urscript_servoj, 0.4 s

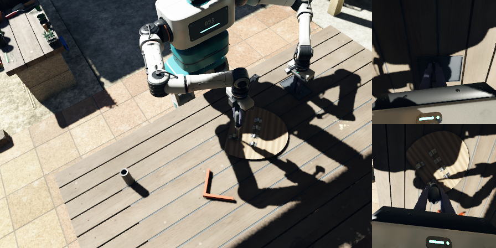R joints 95 24 -95 89 -85 87 -25, 487 -87 179, -1 1 -100, 100 -1 -1, 31. L joints 57 62 -77 103 -110 79 -42, 421 336 15, 0 4 -100, -99 -10 0, 9. Torso joints 364. Base. Camera 1113 -584 1287, -54 21 -81, 51 85 -12
servoj([1.6602, 0.4197, -1.6653, 1.5465, -1.4825, 1.5124, -0.4387]) # right
rq_move(193) # right
servoj([0.9982, 1.0814, -1.3457, 1.8002, -1.9226, 1.3809, -0.7378]) # left
rq_move(236) # left
set_torso([0.364])
set_base([0.000, 0.000, 0.0000])

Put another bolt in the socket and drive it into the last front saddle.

servoj([1.6614, 0.4187, -1.6664, 1.5480, -1.4860, 1.5125, -0.4363]) # right
rq_move(212) # right
servoj([0.9969, 1.0803, -1.3466, 1.7982, -1.9235, 1.3792, -0.7383]) # left
rq_move(254) # left
set_base([0.000, 0.000, -0.0004])
